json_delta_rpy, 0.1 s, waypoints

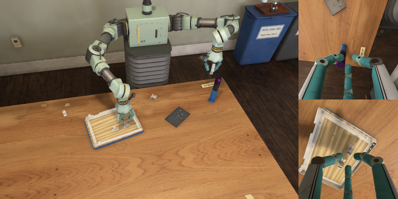R 608 -240 105, -8 3 -100, 97 22 -7, 33, tips 0 -25 146, 21 12 146, -21 12 146. L 466 320 261, 0 0 -100, -78 -62 0, 24, tips 0 20 147, 18 -10 146, -17 -10 146. Base. Camera 1466 -283 1165, -67 15 -73, 20 98 2

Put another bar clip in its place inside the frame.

{"right": {"position": {"x": -6.9, "y": -15.4, "z": -0.3}, "rotation": {"roll": 0.0, "pitch": 0.2, "yaw": 0.0}, "thumb": {"thumb_x": 0.0, "thumb_y": 0.5, "thumb_z": 0.0}, "index": {"index_x": 0.1, "index_y": 0.0, "index_z": 0.0}, "middle": {"middle_x": -0.1, "middle_y": 0.1, "middle_z": 0.0}}, "left": {"position": {"x": -0.4, "y": 0.5, "z": -0.1}, "rotation": {"roll": 0.0, "pitch": -0.1, "yaw": 0.0}, "thumb": {"thumb_x": 0.0, "thumb_y": -0.7, "thumb_z": -0.5}, "index": {"index_x": -0.6, "index_y": 0.7, "index_z": 0.1}, "middle": {"middle_x": 0.5, "middle_y": 0.1, "middle_z": 0.0}}, "base": {"forward": 0.0, "left": -0.4, "turn_left": 0.0}}
